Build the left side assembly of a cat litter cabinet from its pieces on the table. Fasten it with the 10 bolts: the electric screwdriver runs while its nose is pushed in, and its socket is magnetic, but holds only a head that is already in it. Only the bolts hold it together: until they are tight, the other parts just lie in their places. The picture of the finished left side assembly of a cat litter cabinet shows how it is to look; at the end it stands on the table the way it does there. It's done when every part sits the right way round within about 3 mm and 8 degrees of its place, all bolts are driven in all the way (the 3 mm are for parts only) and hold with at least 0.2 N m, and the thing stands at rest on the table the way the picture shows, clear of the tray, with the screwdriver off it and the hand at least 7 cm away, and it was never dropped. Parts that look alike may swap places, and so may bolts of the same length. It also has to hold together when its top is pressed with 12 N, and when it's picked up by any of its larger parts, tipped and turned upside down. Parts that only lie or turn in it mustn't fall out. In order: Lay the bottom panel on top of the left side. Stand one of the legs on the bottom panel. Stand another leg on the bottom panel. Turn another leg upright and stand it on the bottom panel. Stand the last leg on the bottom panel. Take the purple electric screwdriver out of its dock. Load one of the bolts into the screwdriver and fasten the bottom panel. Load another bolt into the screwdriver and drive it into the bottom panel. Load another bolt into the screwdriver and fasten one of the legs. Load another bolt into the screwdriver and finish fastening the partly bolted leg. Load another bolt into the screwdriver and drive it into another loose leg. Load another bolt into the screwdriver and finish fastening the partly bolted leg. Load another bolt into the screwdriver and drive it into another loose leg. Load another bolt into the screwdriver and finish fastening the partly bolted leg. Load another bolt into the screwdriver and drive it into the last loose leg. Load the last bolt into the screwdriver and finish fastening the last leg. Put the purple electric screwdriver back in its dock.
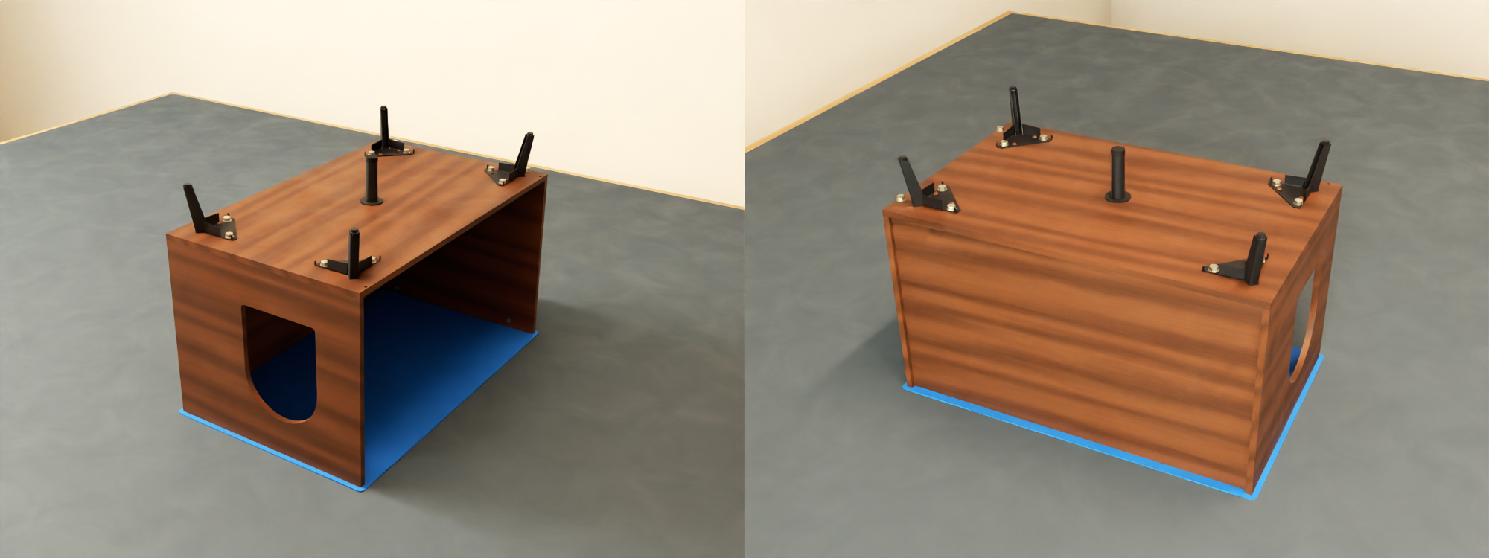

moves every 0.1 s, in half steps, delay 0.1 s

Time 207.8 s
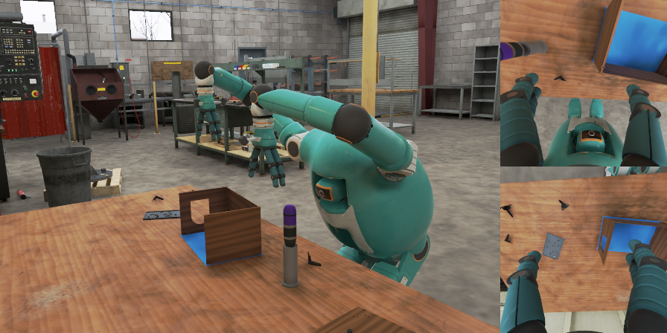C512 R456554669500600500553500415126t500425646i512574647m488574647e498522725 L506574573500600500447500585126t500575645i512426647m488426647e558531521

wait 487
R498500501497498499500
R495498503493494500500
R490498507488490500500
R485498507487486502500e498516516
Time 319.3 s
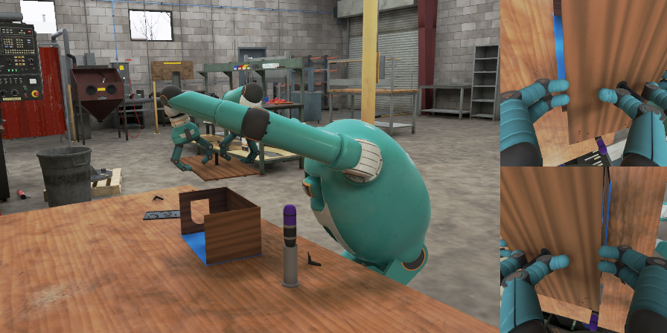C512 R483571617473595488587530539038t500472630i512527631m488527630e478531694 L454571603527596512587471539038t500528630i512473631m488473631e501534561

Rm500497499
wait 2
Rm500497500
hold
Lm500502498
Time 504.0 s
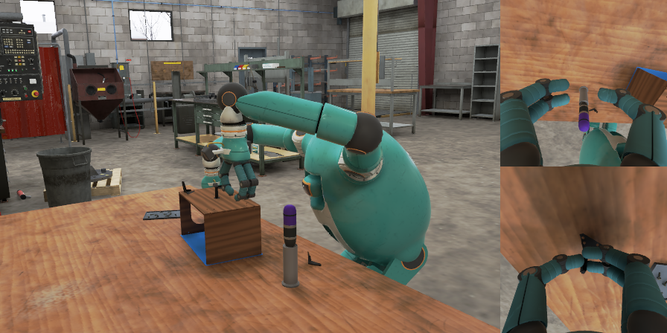C512 R458632682500600501404500472000t500492629i512506629m488510631e494564746 L488571509500600501447500585038t500528630i512473631m488473631e559534501

R501464490
R501442476e490478488
R502426463 Le497508499
R503416453e475476469
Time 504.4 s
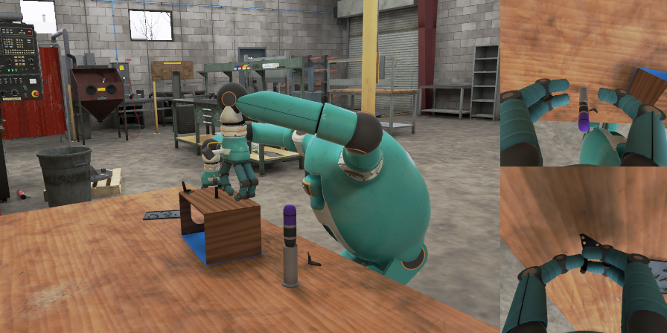C512 R458625680500600500404500472000t500492629i512506629m488510631e493562745 L488571509500600500447500585038t500528630i512473631m488473631e559533501

R505416449 Le498508501
R500408448e470468457
R504416447501502497500 Le497512499
R500404441498508501500e470460446
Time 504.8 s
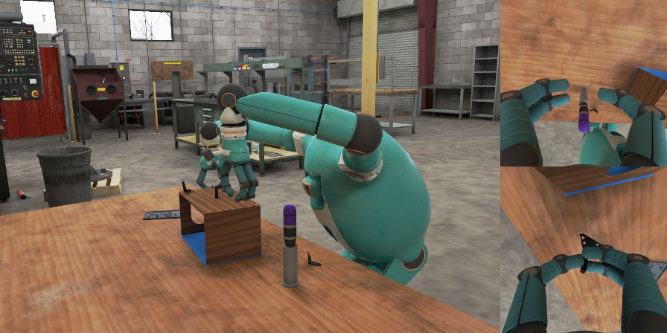C512 R459607669501600501404501472000t500492629i512506629m488510631e487558737 L488572509501600500447500585038t500528630i512473631m488473631e559534501

R504422436499518498500 Le498508501
R499432429500534500500e468466432
R504464428502550499500e476462434 Le497508499
R502476430498560501500e486454445
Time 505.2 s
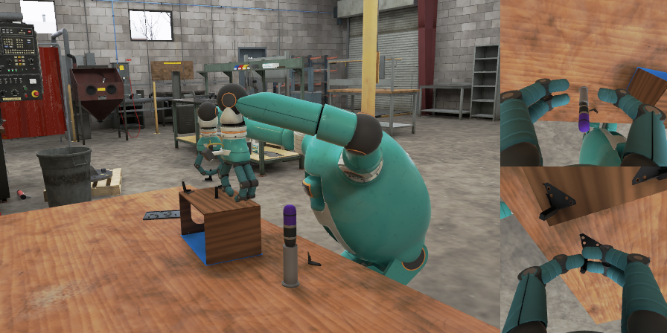C512 R459590656501600500401501486000t500492629i512506629m488510630e480551724 L488572509501600500447500585038t500528630i512473631m488473631e559534501

R506500439499562498500
R502494441498562501500
R502500441498562501500
R501496440498564501500
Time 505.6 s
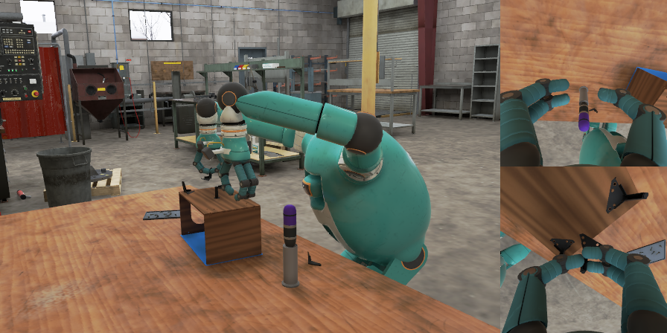C512 R460586641500600500405500530000t500492629i512506629m488510630e477545712 L488571509500600500447500585038t500528630i512473631m488473631e559534501

R502498441497564499500
R502498441497562499500m500495498e496484450
R501496440497562499500 Le498506501
R501496440498564501500
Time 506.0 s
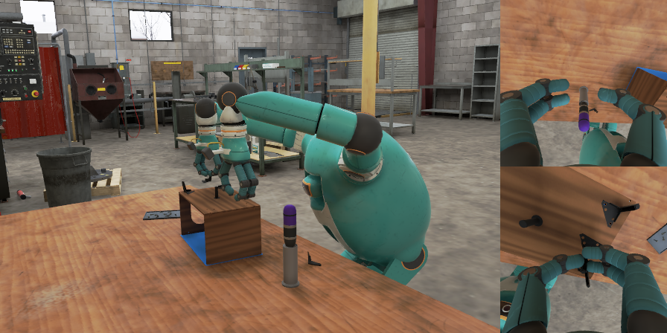C512 R460586628500600498428501570000t500492629i512506629m488510630e475542701 L488571509500600500447500585038t500528630i512473631m488473631e559535501

R503494438498564501500
R503504443499562498500
R502498441497562499500
R502500441497562499500
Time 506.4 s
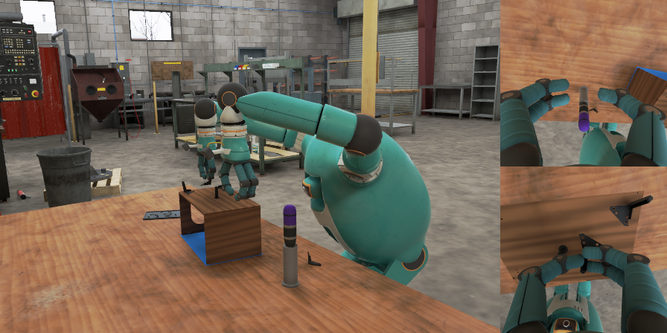C512 R460585616500600498468502595000t500492629i512506629m488510631e475539689 L488571509500600500447500585038t500528630i512473631m488473631e559535501

R502500441497562499500
R504498440497562499500
R504498440497564499500
R502498441499564498500
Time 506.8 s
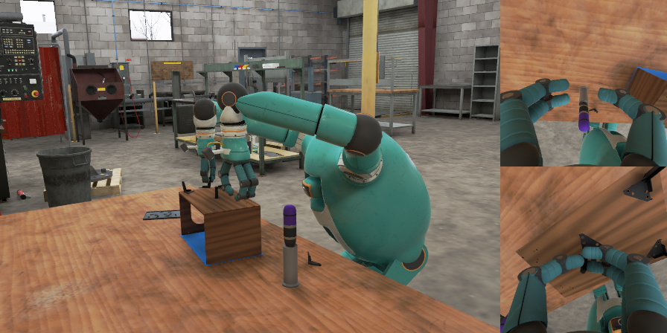C512 R461585603499600497514503599000t500492629i512506629m488510631e476538677 L488571509500600500447500585038t500528630i512473631m488473631e559535501

R501496440499562498500
R504496440497562499500
R505496442497562499500t500503499
R505498442496562498500
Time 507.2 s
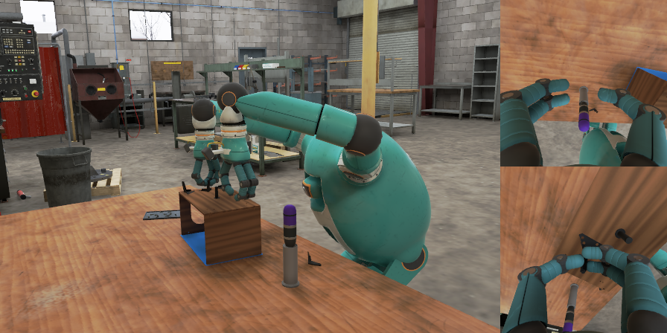C512 R462584590499600496557504582000t500492629i512506629m488510631e480537664 L488571509500600500447500585038t500528630i512473631m488473631e559535501

R505498442496562498500
R503498443497562499500
R501502447499558498500
R501516457499544498500t500503498
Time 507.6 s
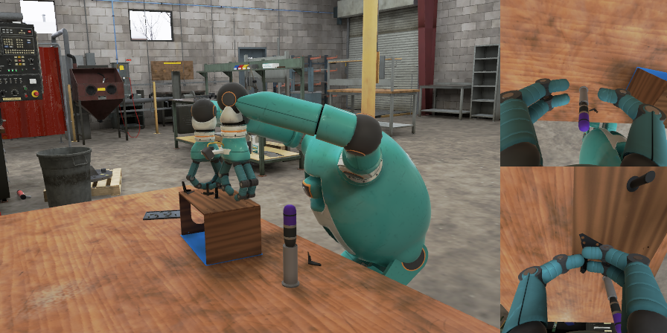C512 R463584577498600495588504547000t500492629i512506629m488510631e485537651 L488571509500600500447500585038t500528630i512473631m488473631e559535501

R500532471497530499500m500495497
R500538486498516501500
R499532496
R501518497
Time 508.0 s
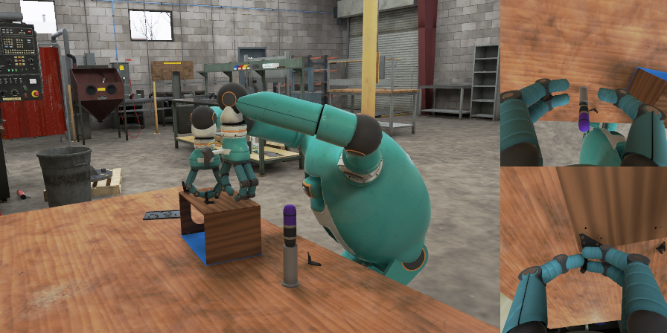C512 R463589571498600495597503524000t500492629i512506629m488510631e489540643 L488571509500600501447500585038t500528630i512473631m488473631e559535501

R500506500
hold
hold
hold
hold
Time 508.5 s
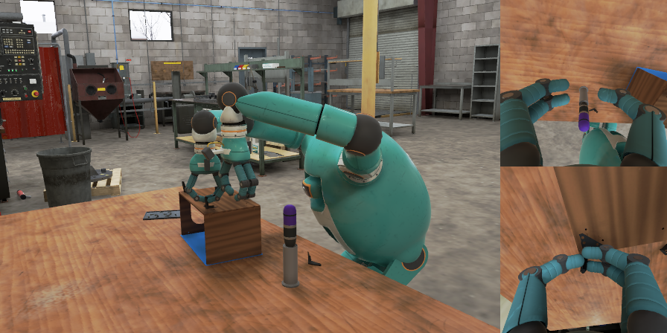C512 R463591570498600495597503524000t500492629i512506629m488510631e488541644 L488571509500600501447500585038t500528630i512473631m488473631e559535501

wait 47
R499502503502502499500
R501504509501506497500
R503506512501508497500
R501506509
R501506504502502499500
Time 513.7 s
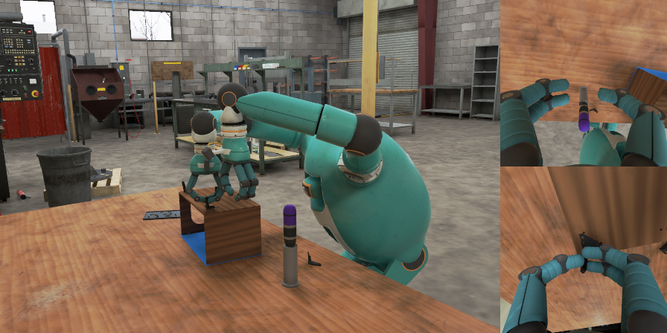C512 R463592572499600495598502521000t500492629i512506629m488510631e487541645 L488571509500600501447500585038t500528630i512473631m488473631e559535501

hold
R500502500
hold
hold
hold
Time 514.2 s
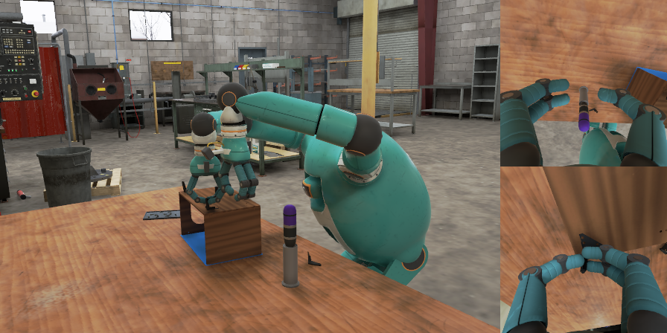C512 R463593573499600496598501520000t500492629i512506629m488510631e487542645 L488571509500600501447500585038t500528630i512473631m488473631e559535501

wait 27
Rt500503499
hold
hold
Ri500499500m500494497
Rt500503498
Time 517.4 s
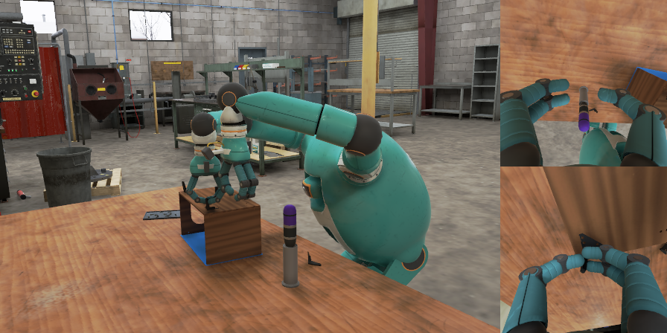C512 R463593573499600496598501520000t500492630i512506629m488510631e487542645 L488571509500600501447500585038t500528630i512473631m488473631e559535501

hold
hold
hold
hold
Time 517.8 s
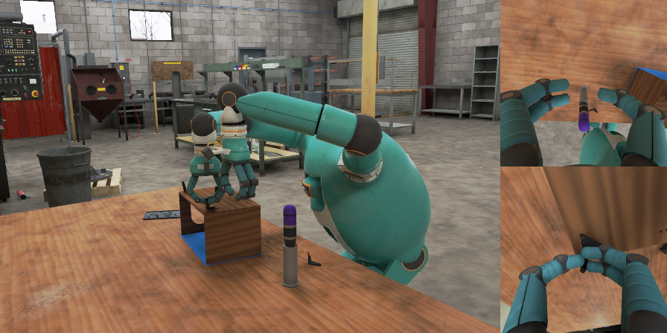C512 R463593573499600496598501520000t500492629i512505629m488509631e487542645 L488571509500600501447500585038t500528630i512473631m488473631e559535501

R498504501
R498506501
R498506501502500499500
hold
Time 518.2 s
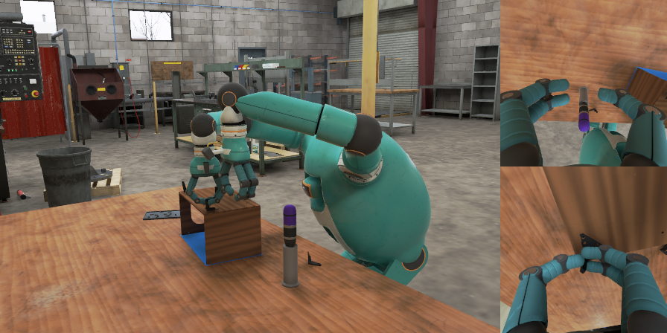C512 R463594573499600496598501520000t500492629i512505629m488509631e487542646 L488571509500600501447500585038t500528630i512473631m488473631e559535501

R500502500503500501500
R500502500
hold
hold
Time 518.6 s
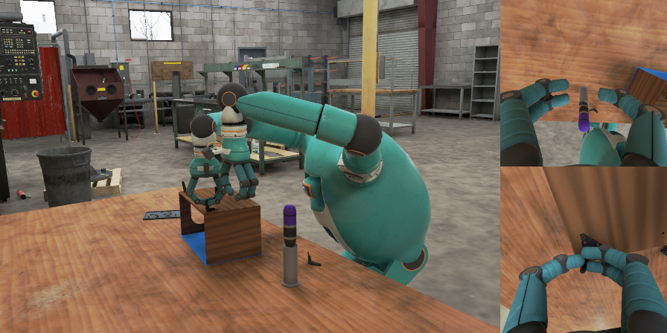C512 R463594573499600498598501520000t500492629i512505629m488510631e487542644 L488571509500600501447500585038t500528630i512473631m488473631e559535501

hold
hold
hold
hold
hold
hold
hold
hold
hold
hold
hold
hold
hold
hold
hold
Rm500495497
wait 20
Rm500496498
Rt500501499m500498499
Rt500499500i500501500m500501500
Rt500498500i500502500m500502500
Rt500497500i500503500m500503500
hold
Rt500498500i500503500m500501500
Ri500503501m500499500
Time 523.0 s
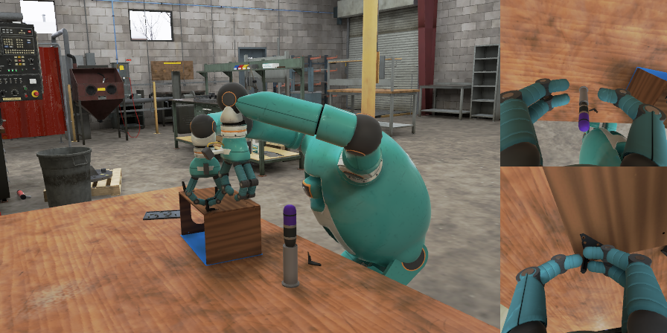C512 R463594573499600498598501520004t500489629i512508629m488512631e487542644 L488571509500600501447500585038t500528630i512473631m488473631e559535501

Rt500496500i500505501m500501500
Rt500495500i500506501m500503500
hold
hold
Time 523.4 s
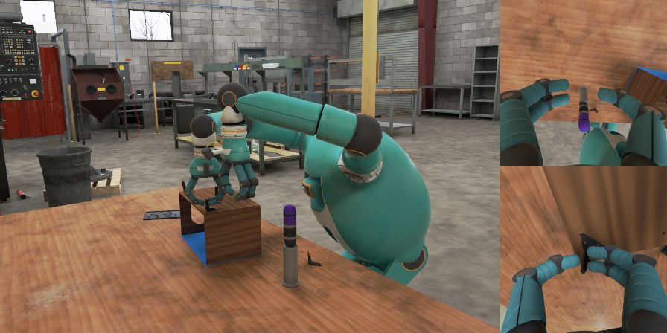C512 R463594573499600498598501520011t500485629i512513630m488514631e487542644 L488571509500600501447500585038t500528630i512473631m488473631e559535501

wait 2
R500498500
R500488500
R500476500
R500466500
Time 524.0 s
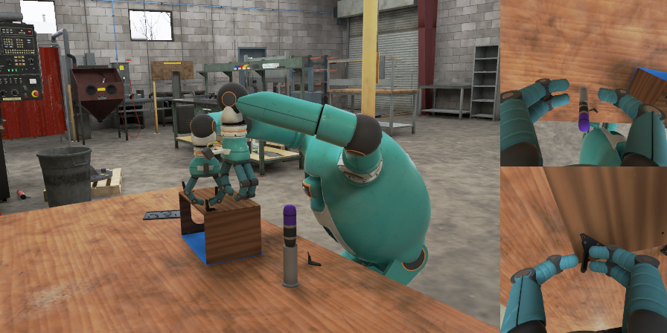C512 R463593573499600498598501520014t500484629i512515630m488515631e488542644 L488571509500600501447500585038t500528630i512473631m488473631e559535501

R502460499
R502460499
R502466499
R500482500
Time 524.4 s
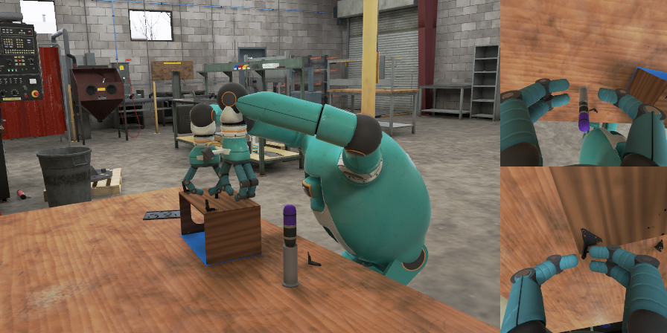C512 R463585573499600498598501520014t500484629i512515630m488515631e490538643 L488571509500600501447500585038t500528630i512473631m488473631e559535501

R500494500
hold
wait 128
R499500503
R498498516
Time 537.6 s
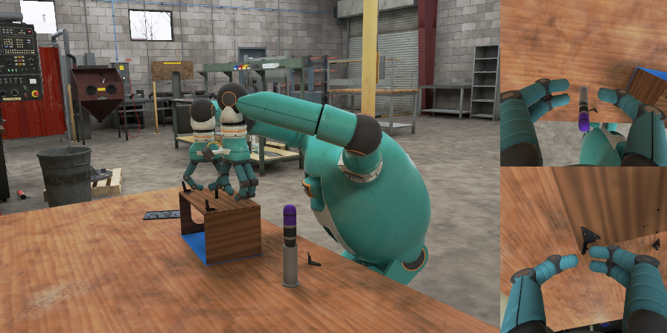C512 R463583573499600498598501520014t500484629i512515630m488515631e491537642 L488571509500600501447500585038t500528630i512473631m488473631e559535501

R494498535
R490494561
R488492584
R488490599501500497500
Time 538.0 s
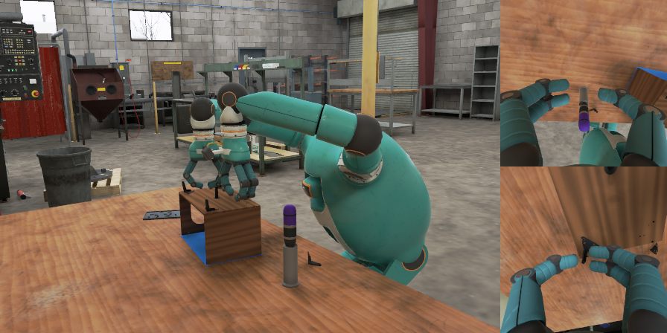C512 R462582580499600498598501520014t500484629i512515630m488515631e486536651 L488571509500600501447499585038t500528630i512473631m488473631e559535501

R487492604
R488490603
R490490602e485486602
R490490602 Le500500500
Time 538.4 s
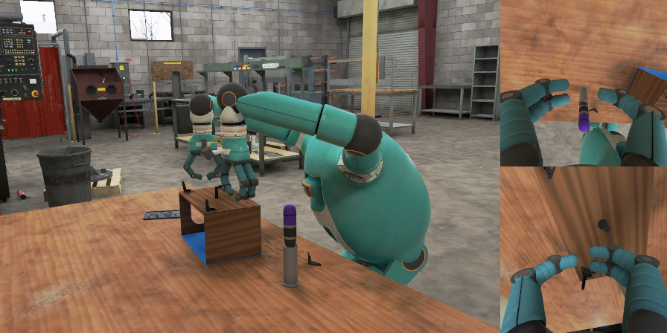C512 R459580602500600497598501520014t500484629i512515630m488515631e478533674 L488571509500600501447499585038t500528630i512473631m488473631e559535501

R488490603
R487494604
R485484602e512492592
R487490604
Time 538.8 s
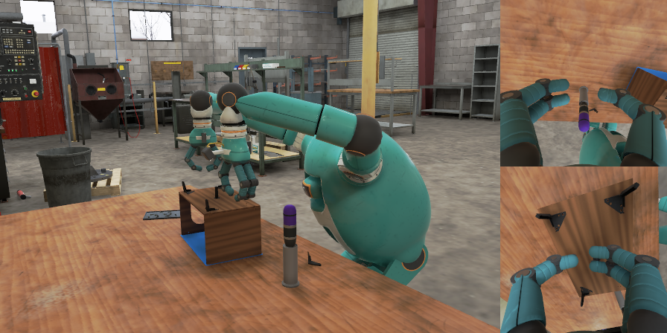C512 R457578624500600497598501520014t500484629i512515630m488515631e477532696 L488571509500600501447499585038t500528630i512473631m488473631e559535501

R487490609
R489492607
R489490605
R487492601
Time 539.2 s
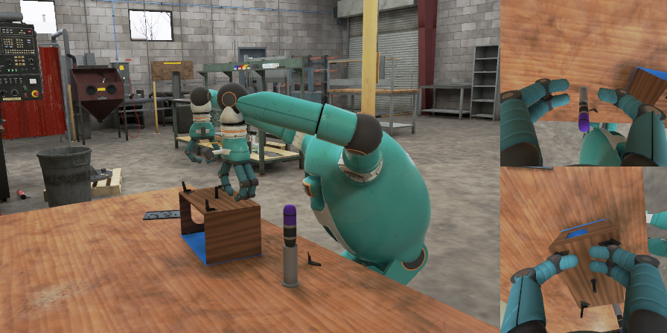C512 R454576647500600497598500520014t500484629i512515630m488515631e482533716 L488571509500600501447500585038t500528630i512473631m488473631e559534501

R483492602
R482494605e540504565
R485494605
R487492604
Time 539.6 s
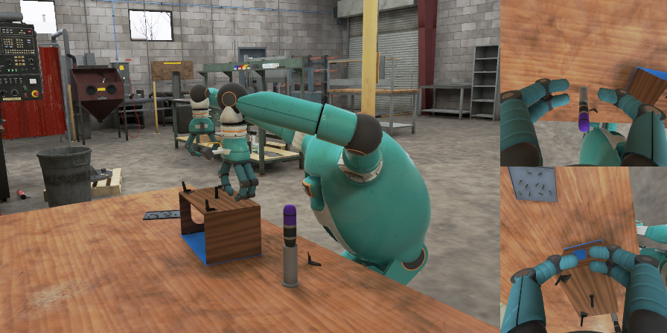C512 R451574669500600497598500520014t500484629i512515630m488515631e490534731 L488571509500600501447499585038t500528630i512473631m488473631e559535501

R485490602
R485492602
R485490602
R487492601
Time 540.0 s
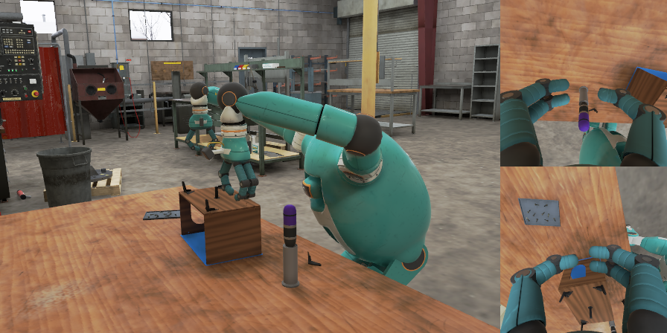C512 R448573691500600497598500520014t500484629i512515630m488515631e498537743 L488571509500600501447499585038t500528630i512473631m488473631e559535501

R488494596e534502530
R491494575
R494494549
R496500524
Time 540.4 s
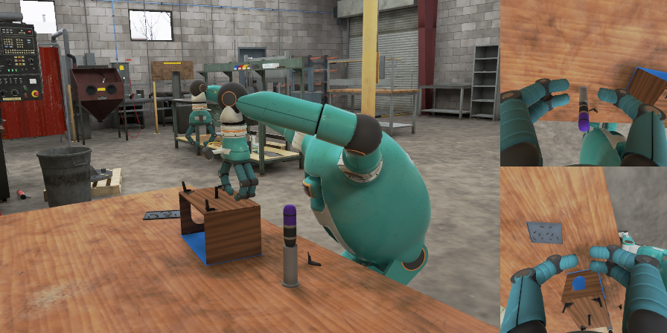C512 R445571711500600497598500520014t500484629i512515630m488515631e505538749 L488571509500600501447499585038t500528630i512473631m488473631e559535501

hold
hold
R500500500
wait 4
B494498508
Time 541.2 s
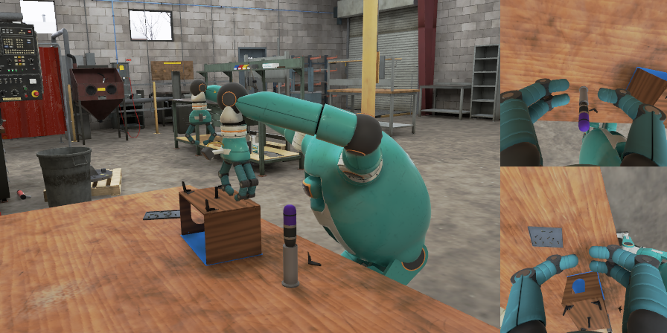C512 R445571714500600498598500520014t500484629i512515630m488515631e506538750 L488571509500600501447500585038t500528630i512473631m488473631e559535501

B484493523
B472487540
B463483554
B457479563
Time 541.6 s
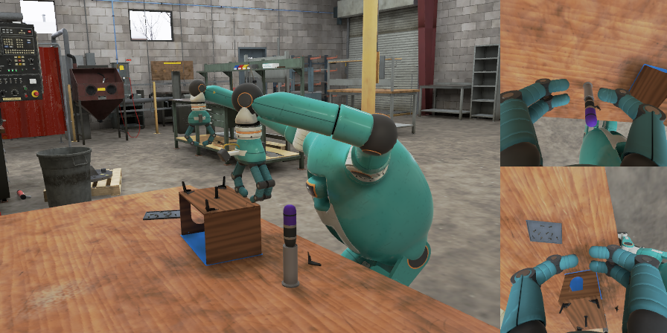C512 R445571709501600498596500526014t500484629i512515630m488515631e504538749 L501572506500600501442500582038t500528630i512473631m488473631e573535503

B455478567
B456479565
B461481558
B469485545
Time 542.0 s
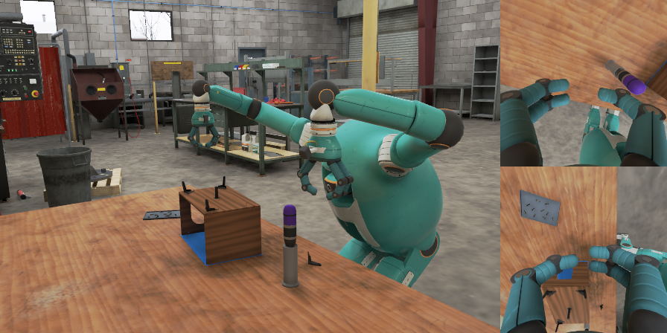C512 R450571694501600498590500544014t500484629i512515630m488515631e500538744 L544571506500600501428499569038t500528630i512473631m488473631e615535516

B480491529
B492497513
R497502495
hold
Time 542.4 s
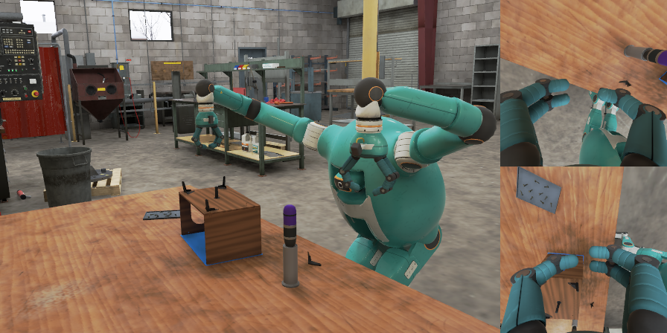C512 R454571687501600498585500553014t500484629i512515630m488515631e499538742 L566571510499600500421499562038t500528630i512473631m488473631e635535526

hold
hold
hold
hold
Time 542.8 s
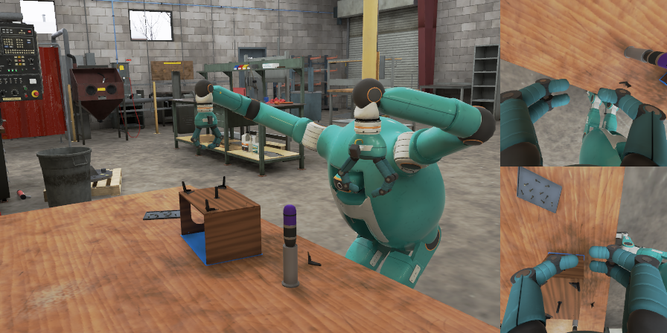C512 R454571687501600498585500553014t500484629i512515630m488515631e498538742 L565571509500600500421500562038t500528630i512473631m488473631e634535526

hold
hold
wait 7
L497506507500504500500
L490516518500514500500
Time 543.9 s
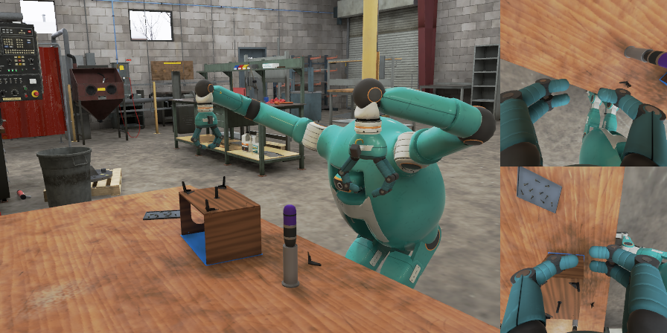C512 R454571687501600498585500553014t500484629i512515630m488515631e499538742 L565571509500600501421500562038t500528630i512473631m488473631e634535526

L480528535500526500500t500501500i500499500m500499500
L472540552500538500500
L466552565500548500500t500502500i500498500m500498500
L462558570500554500500i500499500
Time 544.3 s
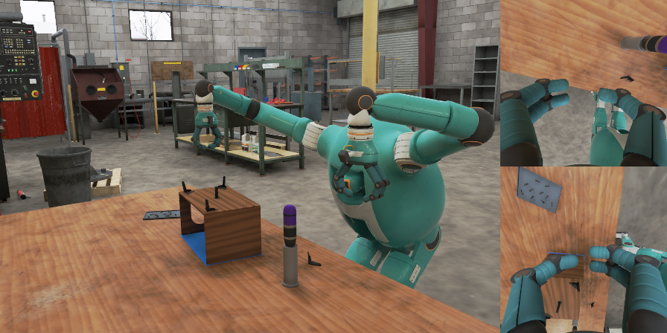C512 R454571687501600498585500553014t500484629i512515630m488515631e499538742 L561577516500600500434500575039t500528630i512473631m488473631e633535525

L459560572500554500500i500499500m500498500
L458562575501554502500i500499500e463502498
L459564577501554502500t500501500
L458560575500556500500i500499500
